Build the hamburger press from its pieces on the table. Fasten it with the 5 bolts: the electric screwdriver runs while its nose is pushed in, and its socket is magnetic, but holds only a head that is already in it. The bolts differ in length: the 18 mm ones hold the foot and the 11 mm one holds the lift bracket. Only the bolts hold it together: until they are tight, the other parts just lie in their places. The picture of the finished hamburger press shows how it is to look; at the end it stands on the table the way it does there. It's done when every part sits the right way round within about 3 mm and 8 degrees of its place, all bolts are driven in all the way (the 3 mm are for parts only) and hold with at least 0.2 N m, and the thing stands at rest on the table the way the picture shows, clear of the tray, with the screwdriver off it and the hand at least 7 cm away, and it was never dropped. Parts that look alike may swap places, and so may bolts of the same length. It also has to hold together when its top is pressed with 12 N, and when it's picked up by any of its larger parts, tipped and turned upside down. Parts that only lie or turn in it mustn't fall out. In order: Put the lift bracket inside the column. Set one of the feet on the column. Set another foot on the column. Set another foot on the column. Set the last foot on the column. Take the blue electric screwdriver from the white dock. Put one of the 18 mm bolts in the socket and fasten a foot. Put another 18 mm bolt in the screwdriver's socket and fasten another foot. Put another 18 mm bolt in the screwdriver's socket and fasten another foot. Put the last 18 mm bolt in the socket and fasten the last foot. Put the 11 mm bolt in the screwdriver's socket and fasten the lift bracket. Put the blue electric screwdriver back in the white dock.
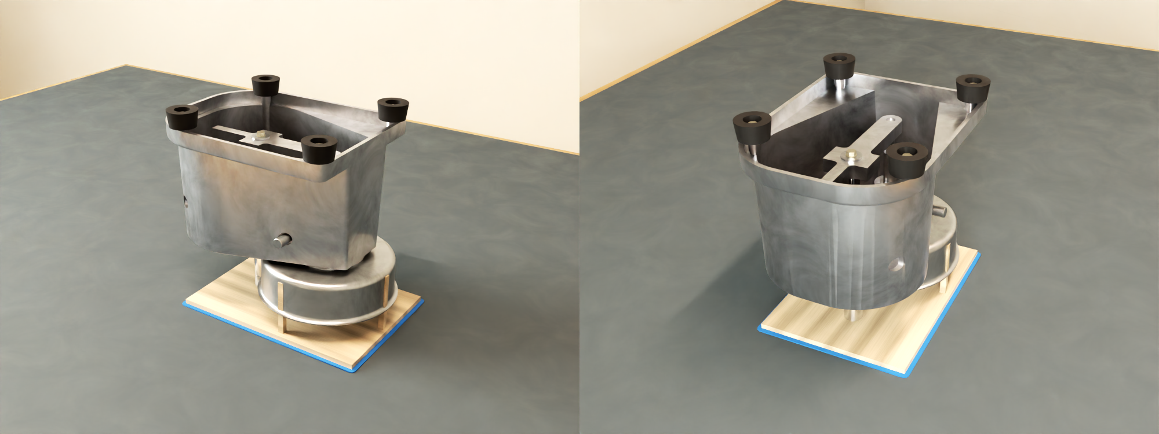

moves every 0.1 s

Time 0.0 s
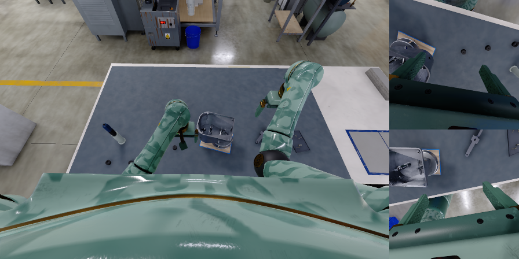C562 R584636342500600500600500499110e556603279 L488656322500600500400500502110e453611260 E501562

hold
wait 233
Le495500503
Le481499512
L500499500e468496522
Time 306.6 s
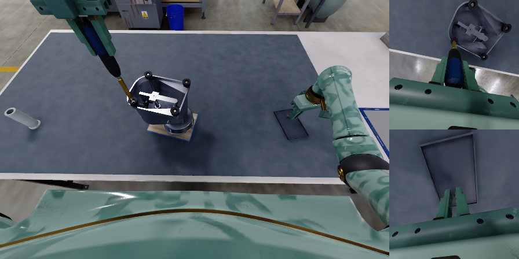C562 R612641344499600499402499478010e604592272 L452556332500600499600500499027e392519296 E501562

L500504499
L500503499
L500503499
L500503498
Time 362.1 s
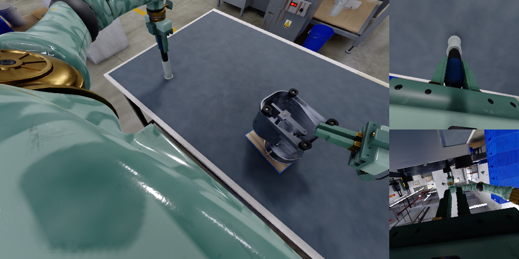C562 R583587301422524558440500420012e610582199 L466610416499600500575501433027e433549352 E543562

hold
hold
hold
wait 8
R500496500 L500496499
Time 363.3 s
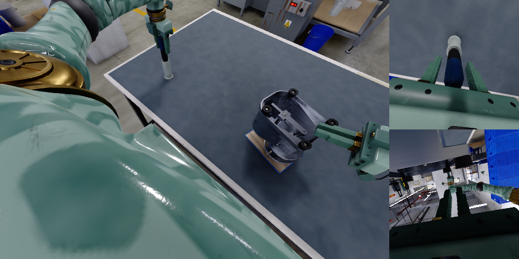C562 R583588301422524558440500420012e610582199 L466611416498600500575501433049e432549352 E543562

R500490499 L500491499
R499479499 L500482500
R499469500 L499474500
R499466500 L498467500
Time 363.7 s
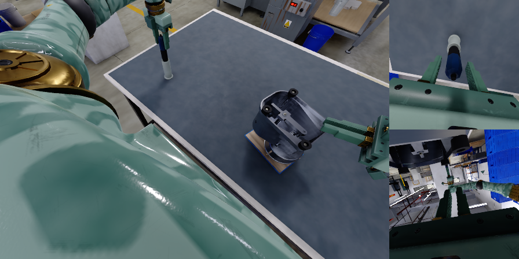C562 R583579301422524558440500420012e612578199 L467603416499600500575501433049e432546352 E543562

R500468500 L499461500
R500475500 L500463500
R500483499 L500469499
R500491499 L500478499
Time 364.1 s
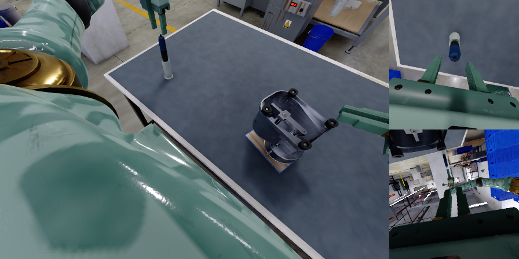C562 R583568301422524558440500420012e615574200 L466588416499600500575501433049e431541353 E543562

L500486499
L501493500
hold
hold
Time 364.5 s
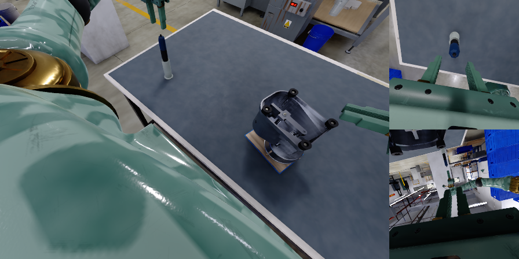C562 R583568301422524558440500420012e615573200 L467584416499600500575501433049e432540353 E543562

L499500499
hold
hold
hold
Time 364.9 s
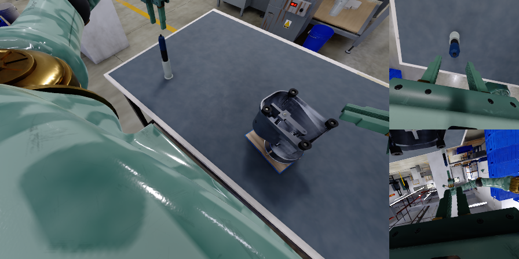C562 R583568301422524558440500420012e615573200 L466584416498600500575501433049e432540353 E543562

hold
hold
hold
hold
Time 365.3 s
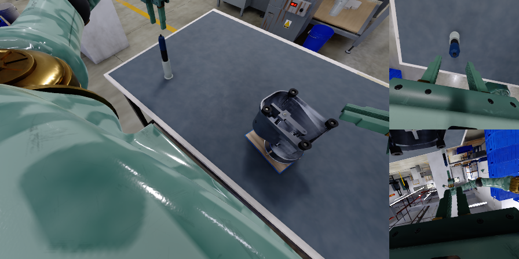C562 R583568301422524558440500420012e615573200 L466584415498600500575501433049e432540353 E543562

hold
hold
hold
hold
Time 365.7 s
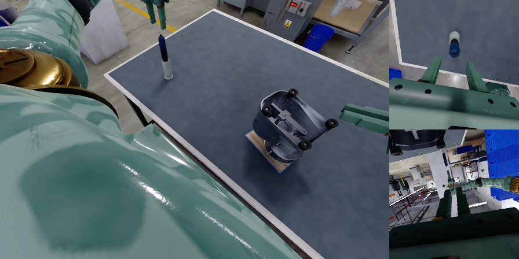C562 R583568301422524558440500420012e615573200 L466584415498600500575501433049e432540353 E543562

done
